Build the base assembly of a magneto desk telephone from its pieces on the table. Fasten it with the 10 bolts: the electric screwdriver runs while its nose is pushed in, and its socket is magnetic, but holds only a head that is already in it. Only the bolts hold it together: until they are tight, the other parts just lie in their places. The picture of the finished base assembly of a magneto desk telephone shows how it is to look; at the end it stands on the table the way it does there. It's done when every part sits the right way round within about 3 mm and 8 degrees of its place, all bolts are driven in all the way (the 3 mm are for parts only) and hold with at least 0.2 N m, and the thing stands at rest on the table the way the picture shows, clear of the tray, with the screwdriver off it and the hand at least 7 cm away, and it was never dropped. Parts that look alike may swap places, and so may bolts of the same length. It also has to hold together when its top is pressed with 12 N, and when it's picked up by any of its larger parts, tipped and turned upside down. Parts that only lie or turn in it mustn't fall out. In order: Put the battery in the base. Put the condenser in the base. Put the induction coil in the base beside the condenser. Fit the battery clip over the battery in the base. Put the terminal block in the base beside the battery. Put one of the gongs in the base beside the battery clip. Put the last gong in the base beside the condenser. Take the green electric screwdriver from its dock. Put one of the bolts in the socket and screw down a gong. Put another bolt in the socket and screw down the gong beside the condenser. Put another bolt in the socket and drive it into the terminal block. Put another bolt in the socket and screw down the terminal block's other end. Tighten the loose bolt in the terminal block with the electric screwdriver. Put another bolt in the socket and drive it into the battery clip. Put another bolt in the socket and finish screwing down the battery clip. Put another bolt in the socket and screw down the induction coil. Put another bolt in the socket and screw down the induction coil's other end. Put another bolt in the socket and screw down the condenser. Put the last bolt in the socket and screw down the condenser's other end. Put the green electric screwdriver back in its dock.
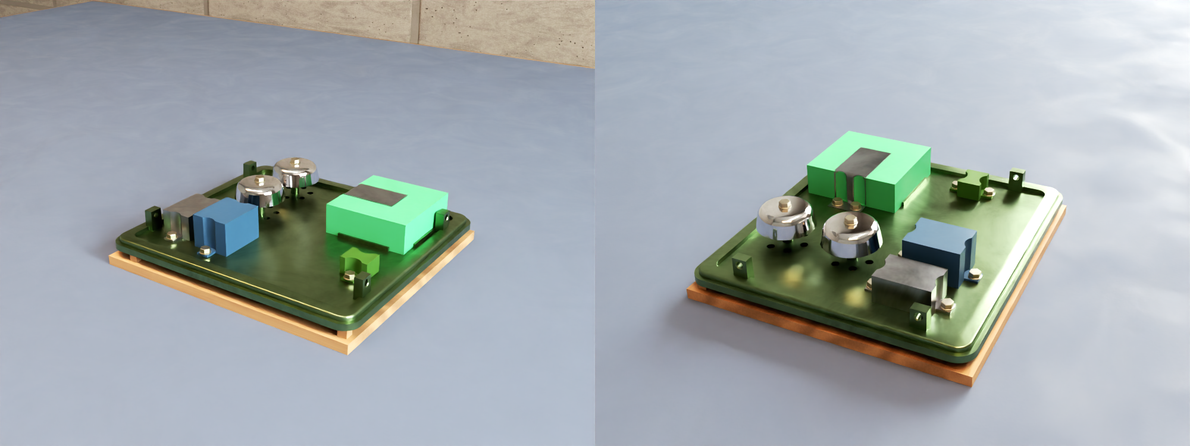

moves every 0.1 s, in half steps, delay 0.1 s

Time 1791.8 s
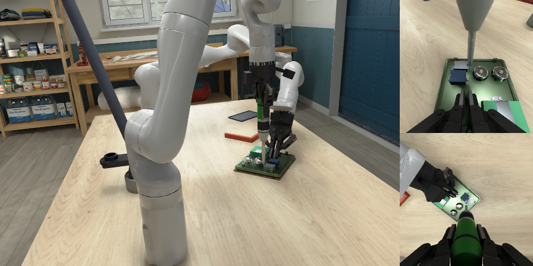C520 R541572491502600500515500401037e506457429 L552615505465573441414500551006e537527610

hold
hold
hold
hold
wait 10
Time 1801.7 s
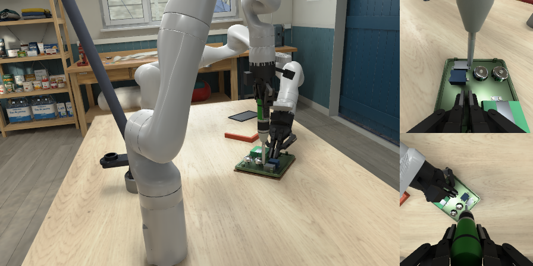C520 R541573491502600500515500401037e506457429 L552615505465573441414500551006e537527610

R500506500
R501506498
R500506500
R500504500
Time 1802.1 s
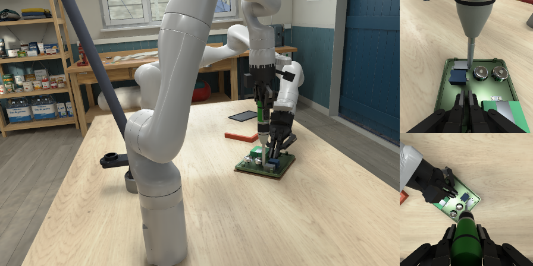C520 R541574491502600500516500401037e506457430 L552615505465573441414500551006e537527610

R500502500
R502500501
hold
hold
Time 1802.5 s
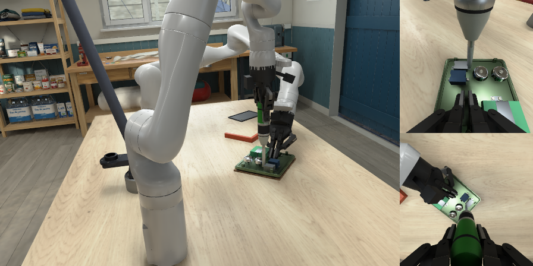C520 R541576491502600500516500401037e507457430 L552615505465573441414500551006e537527610

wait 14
R500498500
R498500499
R496500498
R495500497
